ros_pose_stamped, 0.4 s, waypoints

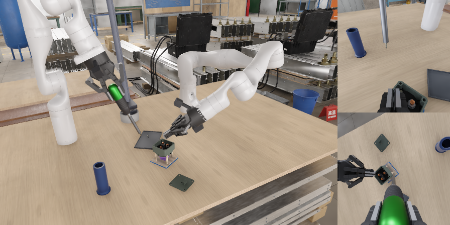R 400 -152 319, 11 36 -93, -24 -90 -37, 32. L 452 19 135, -34 -76 -56, -91 41 -1, 2. Camera 1184 -330 605, -82 39 -43, 45 89 -3
right_pose: {position: {x: 0.4005, y: -0.1521, z: 0.3192}, orientation: {x: -0.973, y: 0.132, z: -0.032, w: 0.187}}
right_gripper: {position: 0.0322}
left_pose: {position: {x: 0.4519, y: 0.0188, z: 0.1351}, orientation: {x: 0.478, y: -0.743, z: 0.256, w: 0.392}}
left_gripper: {position: 0.0020}

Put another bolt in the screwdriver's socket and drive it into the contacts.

right_pose: {position: {x: 0.3945, y: -0.0172, z: 0.3072}, orientation: {x: -0.991, y: 0.131, z: -0.011, w: 0.038}}
right_gripper: {position: 0.0004}
left_pose: {position: {x: 0.4467, y: 0.0199, z: 0.1225}, orientation: {x: 0.465, y: -0.746, z: 0.256, w: 0.402}}
left_gripper: {position: 0.0060}
